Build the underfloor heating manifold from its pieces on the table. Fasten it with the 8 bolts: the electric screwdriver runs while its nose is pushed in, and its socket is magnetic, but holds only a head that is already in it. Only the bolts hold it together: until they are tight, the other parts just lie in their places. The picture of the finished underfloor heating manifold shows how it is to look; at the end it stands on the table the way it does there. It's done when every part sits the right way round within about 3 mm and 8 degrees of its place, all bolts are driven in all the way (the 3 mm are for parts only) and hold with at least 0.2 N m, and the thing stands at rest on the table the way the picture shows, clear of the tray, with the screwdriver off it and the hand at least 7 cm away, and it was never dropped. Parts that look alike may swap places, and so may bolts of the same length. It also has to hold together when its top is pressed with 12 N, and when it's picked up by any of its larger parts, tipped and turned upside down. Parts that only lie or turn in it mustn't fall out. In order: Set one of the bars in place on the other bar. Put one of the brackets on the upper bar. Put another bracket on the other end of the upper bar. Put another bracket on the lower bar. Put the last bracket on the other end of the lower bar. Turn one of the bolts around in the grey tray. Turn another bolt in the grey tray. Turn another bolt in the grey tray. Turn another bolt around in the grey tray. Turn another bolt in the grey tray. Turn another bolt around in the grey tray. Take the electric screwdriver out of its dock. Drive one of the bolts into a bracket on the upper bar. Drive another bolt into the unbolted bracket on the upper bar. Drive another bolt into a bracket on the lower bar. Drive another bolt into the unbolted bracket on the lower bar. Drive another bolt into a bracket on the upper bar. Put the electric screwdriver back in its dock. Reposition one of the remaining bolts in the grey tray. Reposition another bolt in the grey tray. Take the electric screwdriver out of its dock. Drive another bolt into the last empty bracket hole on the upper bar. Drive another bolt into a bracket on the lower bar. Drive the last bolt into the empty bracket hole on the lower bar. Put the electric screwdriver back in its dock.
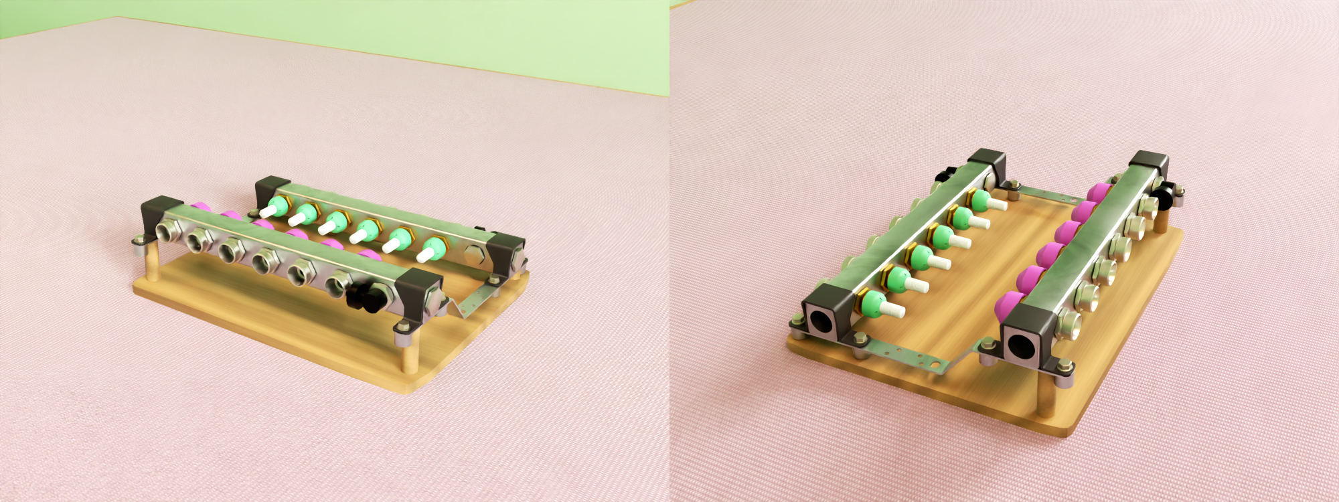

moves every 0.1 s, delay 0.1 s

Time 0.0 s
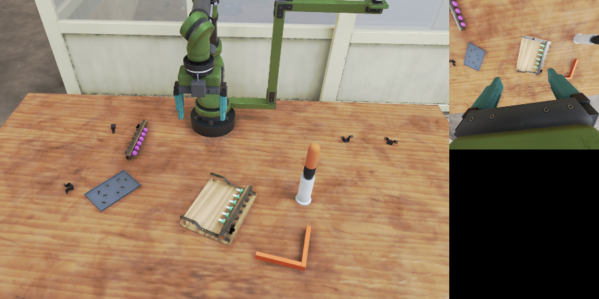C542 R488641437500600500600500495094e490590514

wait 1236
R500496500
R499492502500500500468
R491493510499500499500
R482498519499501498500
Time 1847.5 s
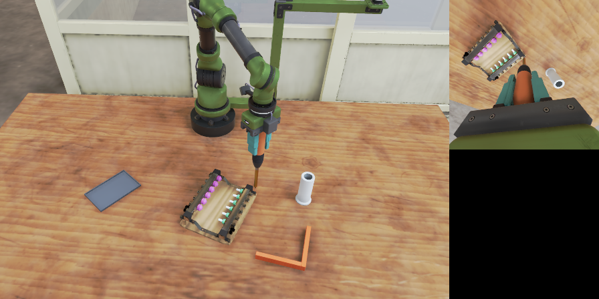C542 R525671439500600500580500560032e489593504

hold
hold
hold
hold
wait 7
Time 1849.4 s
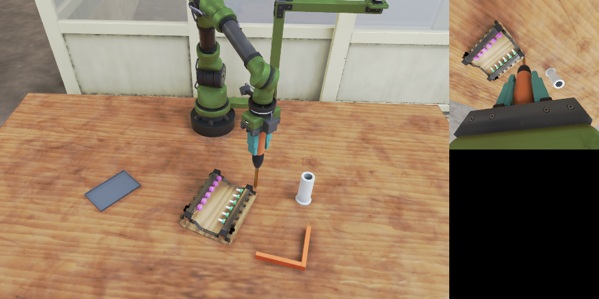C542 R525671439500600500580500560032e489593504

hold
hold
hold
hold
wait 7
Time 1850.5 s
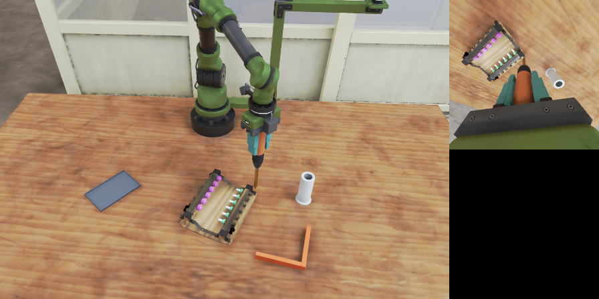C542 R525671439500600500580500560032e489593504

hold
hold
hold
hold
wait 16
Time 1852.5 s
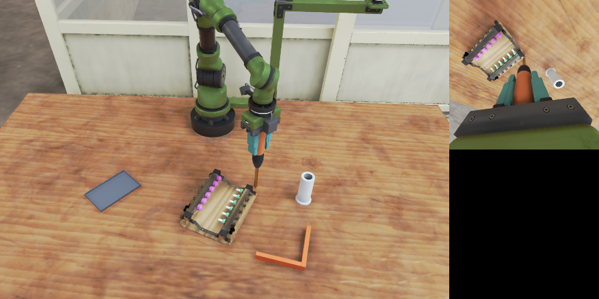C542 R525671439500600500580500560032e489593504

hold
hold
hold
hold
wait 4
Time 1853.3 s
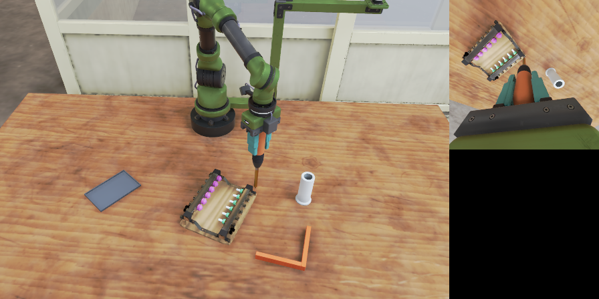C542 R525671439500600500580500560032e489593504

hold
hold
hold
hold
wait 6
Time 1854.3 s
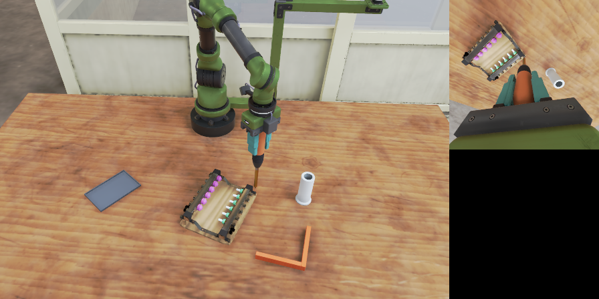C542 R525671439500600500580500560032e489593504

hold
hold
hold
hold
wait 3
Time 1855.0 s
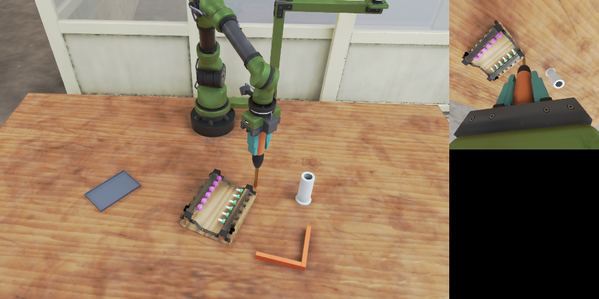C542 R525671439500600500580500560032e489593504

hold
hold
hold
hold
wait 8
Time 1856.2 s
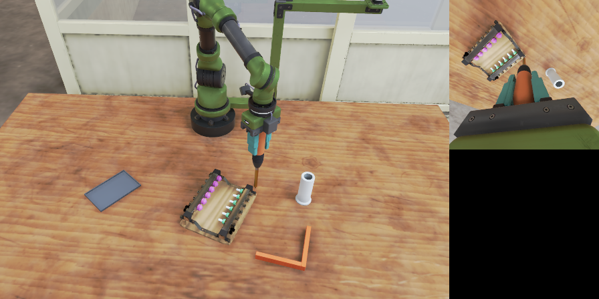C542 R525671439500600500580500560032e489593504

hold
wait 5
R500500500
R500502500
R499505500
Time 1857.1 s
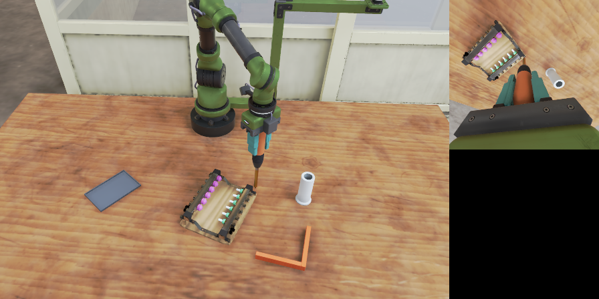C542 R525671439500600500580500560032e489593504

R499507501
R499508501
R500507501
R500505501
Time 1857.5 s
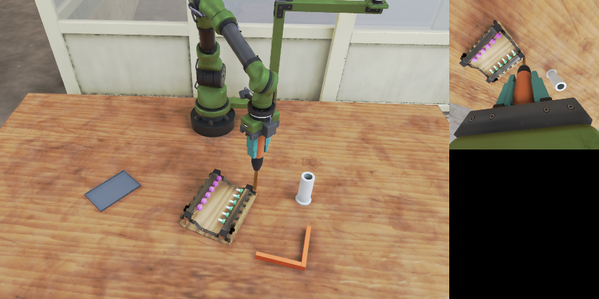C542 R525675439500600500580500560032e488593503

R500503500
R500502500
hold
R501500500
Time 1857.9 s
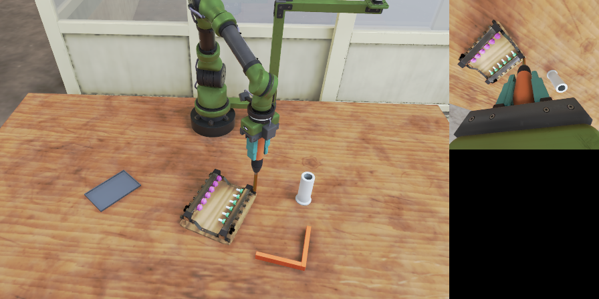C542 R525676439500600500580500560032e488593503

R501499499
hold
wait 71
R499500500
R499502500
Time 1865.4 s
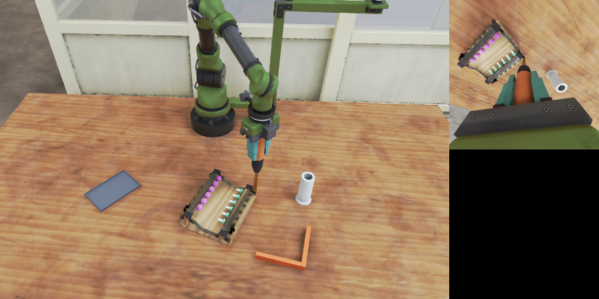C542 R525676439500600500580500560032e488593503

R499502500
hold
hold
hold
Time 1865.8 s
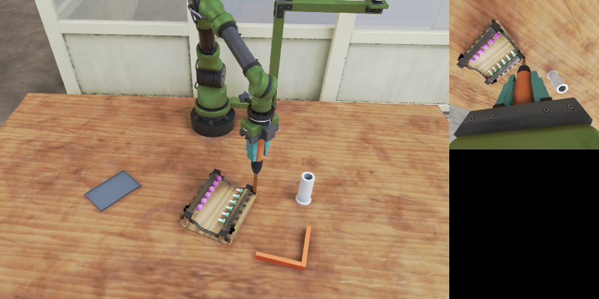C542 R525677439500600500580500560032e488593502

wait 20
R501500500
hold
R501501501
hold
R500500500
